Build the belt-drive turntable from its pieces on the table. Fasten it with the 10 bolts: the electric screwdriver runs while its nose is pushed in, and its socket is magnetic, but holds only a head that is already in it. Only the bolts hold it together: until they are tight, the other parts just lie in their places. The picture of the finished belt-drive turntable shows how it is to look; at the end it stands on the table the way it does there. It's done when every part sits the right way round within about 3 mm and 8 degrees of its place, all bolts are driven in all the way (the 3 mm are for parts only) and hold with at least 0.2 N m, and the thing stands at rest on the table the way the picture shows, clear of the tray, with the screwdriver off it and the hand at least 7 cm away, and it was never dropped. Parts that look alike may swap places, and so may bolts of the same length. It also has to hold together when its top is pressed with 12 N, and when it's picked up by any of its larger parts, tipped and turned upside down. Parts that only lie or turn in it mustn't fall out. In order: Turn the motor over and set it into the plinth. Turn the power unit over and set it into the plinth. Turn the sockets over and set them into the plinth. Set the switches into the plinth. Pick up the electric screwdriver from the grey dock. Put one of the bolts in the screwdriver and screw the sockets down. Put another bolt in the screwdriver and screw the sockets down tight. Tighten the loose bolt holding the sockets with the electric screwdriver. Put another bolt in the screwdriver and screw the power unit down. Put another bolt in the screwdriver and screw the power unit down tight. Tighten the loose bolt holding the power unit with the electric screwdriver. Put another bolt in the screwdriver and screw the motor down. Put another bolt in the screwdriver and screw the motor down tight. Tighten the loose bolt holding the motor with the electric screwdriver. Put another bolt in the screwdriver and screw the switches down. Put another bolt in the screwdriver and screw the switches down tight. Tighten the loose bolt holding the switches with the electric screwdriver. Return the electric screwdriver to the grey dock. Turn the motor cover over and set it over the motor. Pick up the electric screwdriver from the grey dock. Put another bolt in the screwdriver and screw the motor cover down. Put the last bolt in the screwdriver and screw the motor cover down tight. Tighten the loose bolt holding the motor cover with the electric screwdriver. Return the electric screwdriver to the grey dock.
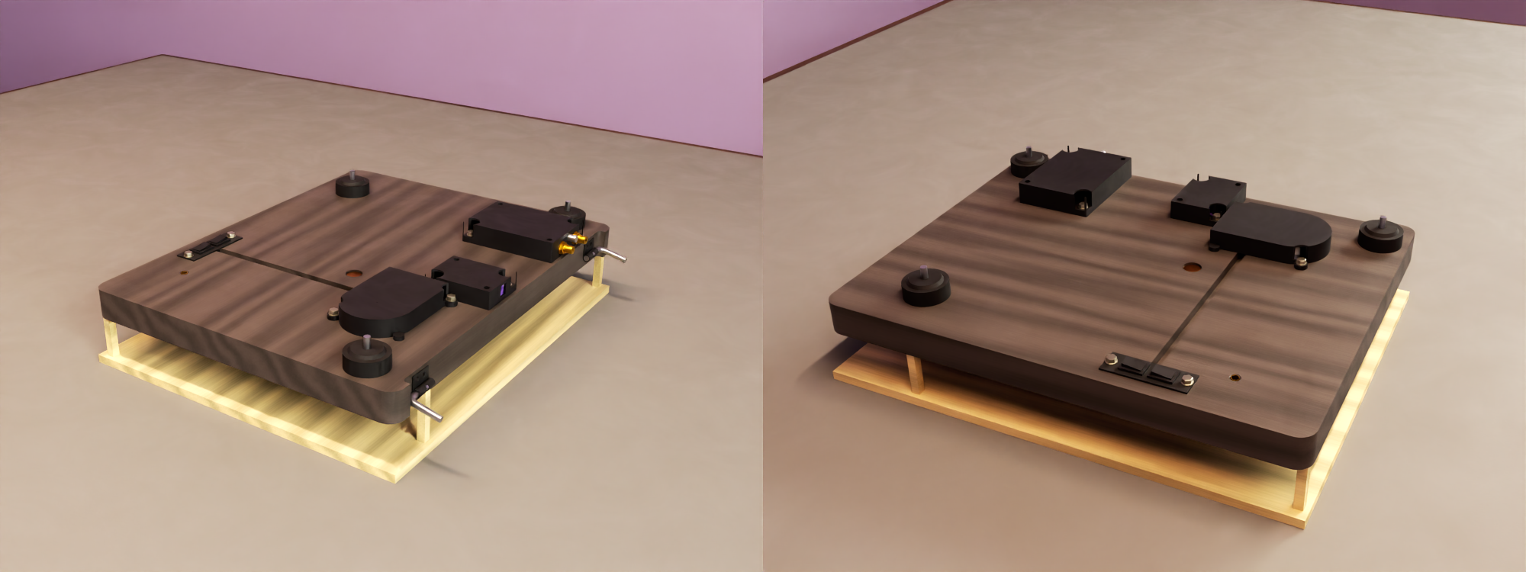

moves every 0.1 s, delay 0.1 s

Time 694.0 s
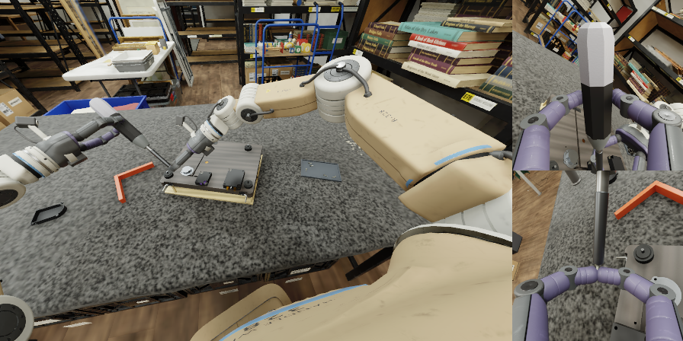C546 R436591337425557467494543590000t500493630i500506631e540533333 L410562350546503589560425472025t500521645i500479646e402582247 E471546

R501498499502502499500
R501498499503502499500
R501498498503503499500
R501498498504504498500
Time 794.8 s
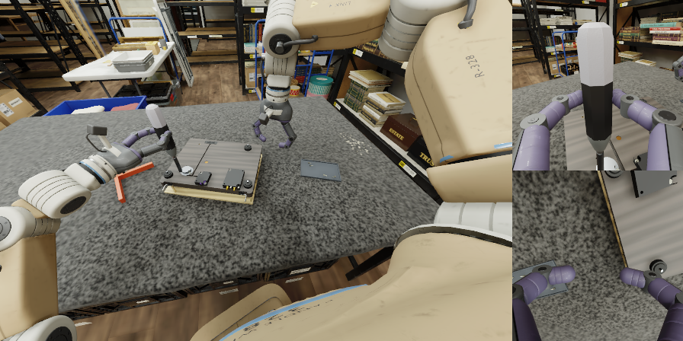C546 R511586359496600500414496552044t500469630i500530631e554505326 L433569352543503590590496457025t500521645i500480646e413593243 E471546

L500502499
hold
L500502498
L500502498
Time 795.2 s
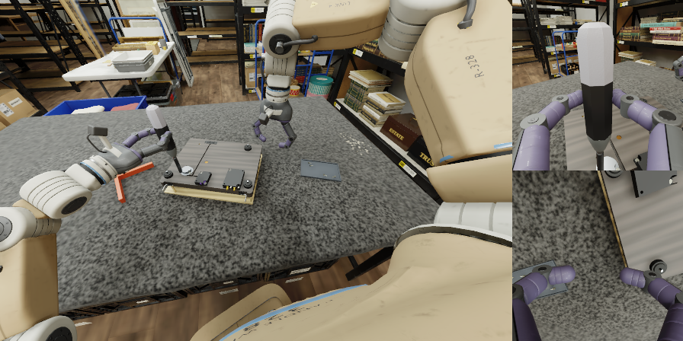C546 R511586359496600500414496552044t500469630i500530631e554505326 L433570352543503590590496457025t500521645i500480646e413594243 E471546

hold
L500502499
L500503499
hold
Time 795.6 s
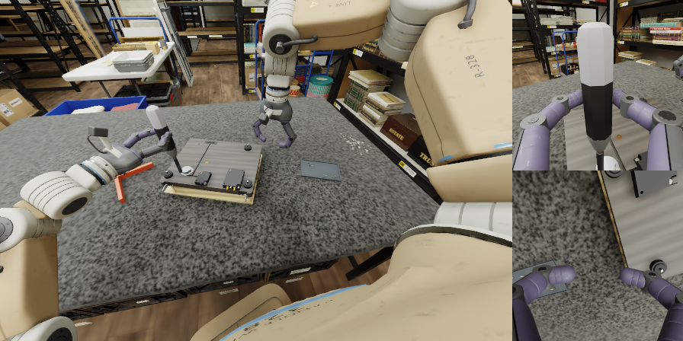C546 R511586359496600500414496552044t500469630i500530631e554505327 L433570352543503590590496457025t500521645i500480646e413594243 E471546

hold
L501502498
hold
L500503499
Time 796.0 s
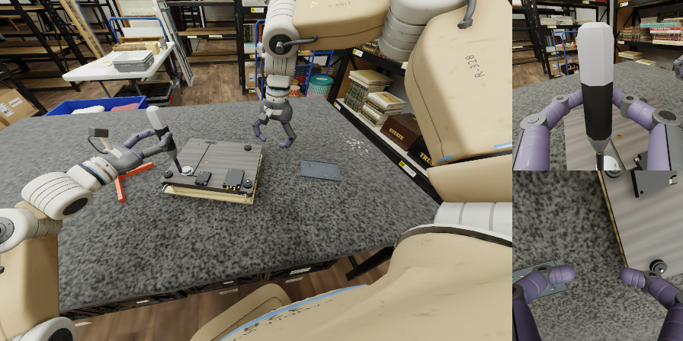C546 R511586359496600500414496552044t500469630i500530631e554505327 L433570352543503590590496457025t500521645i500480646e413594243 E471546

L500503499
hold
hold
L500503498
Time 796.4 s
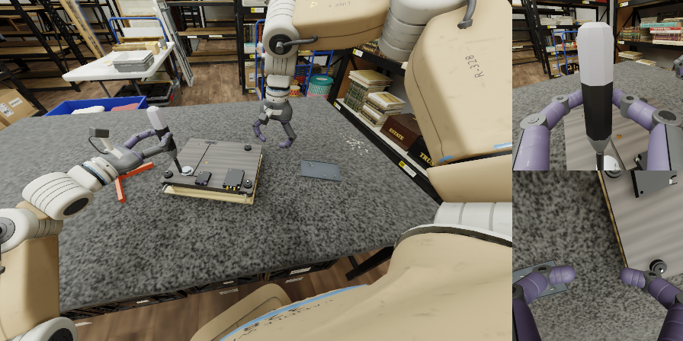C546 R511586359496600500414496552044t500469630i500530631e554505327 L433570352543503590590496457025t500521645i500480646e413594243 E471546

hold
hold
Lt500469484
L501503498i500539480
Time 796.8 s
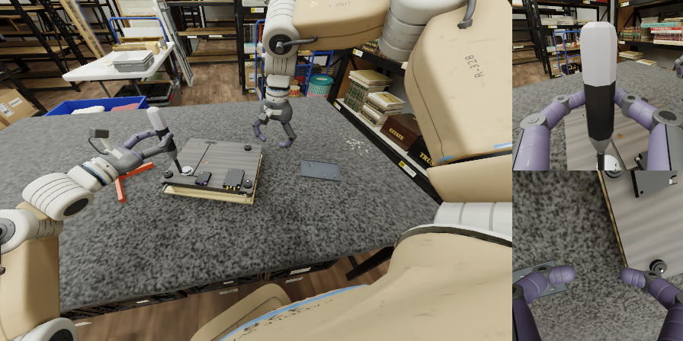C546 R511586359496600500414496552044t500469630i500530631e554505327 L433571352543503590590496458025t500524646i500482644e413594242 E471546

Li500541478
L500503499i500543475
L500503499t500471485i500544474
hold
hold
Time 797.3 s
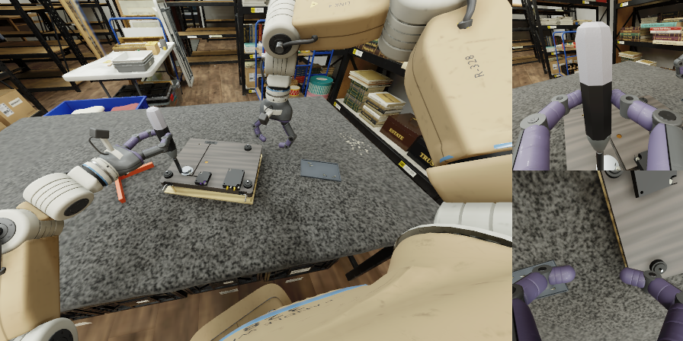C546 R511586359496600500414496552044t500469630i500530631e554505327 L433571352543503590590496457025t500520644i500479647e413594242 E471546

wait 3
L500502499
L500499499
L500496498t500471486
L500492498
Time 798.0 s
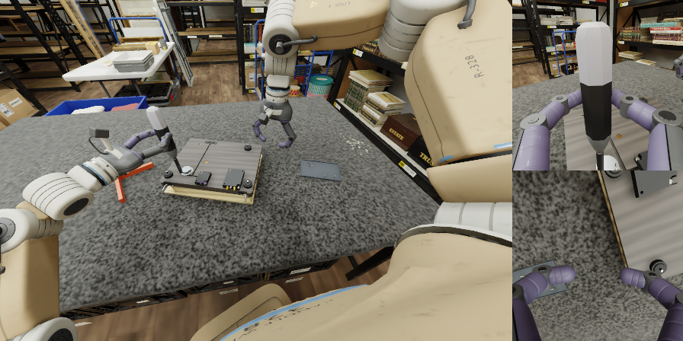C546 R511586359496600500414496552044t500469630i500530631e554505327 L433570352543503590590496457025t500520644i500479647e413594243 E471546

L500487498
L501482498
L501478498i500545473
L501484498
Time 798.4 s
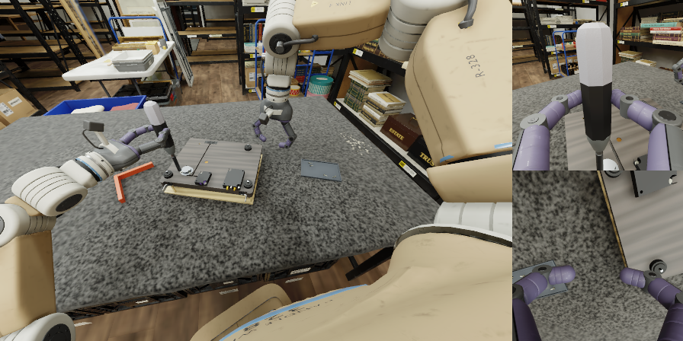C546 R512586359496600500414496552044t500469630i500530631e555505326 L433566351543504590590496457025t500520645i500479647e412592244 E471546

L500488499
hold
hold
hold
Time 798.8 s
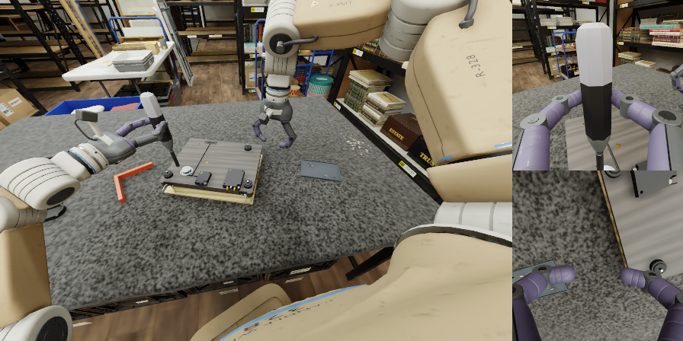C546 R512586359496600500414496552044t500469630i500530631e555505326 L434562351543504590590496457025t500520645i500479647e412590245 E471546

hold
hold
hold
hold
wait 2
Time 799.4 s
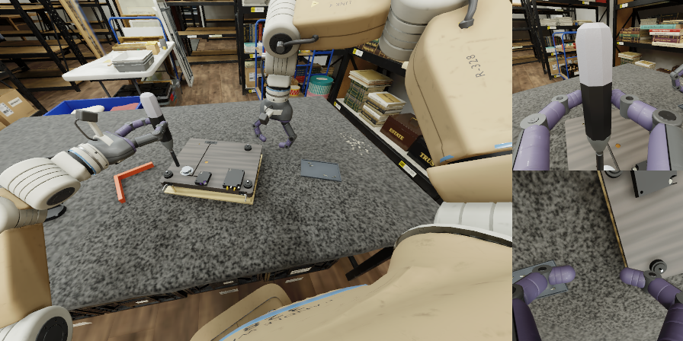C546 R512586359496600500414496552044t500469630i500530631e555505326 L434562351543504590590496457025t500520645i500479647e412590245 E471546

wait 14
Li500545472
L500497498
hold
hold
hold
hold
hold
hold
hold
hold
hold
Lt500472487
hold
hold
hold
hold
hold
hold
hold
hold
hold
L500488498
L500474498
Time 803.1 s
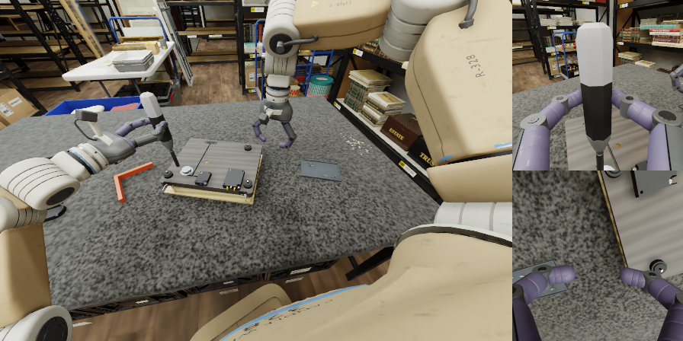C546 R512586359496600500414496552044t500469630i500530631e555505326 L434562351543504590590496457025t500521645i500479647e411590245 E471546

L500476498
hold
L499497498
hold
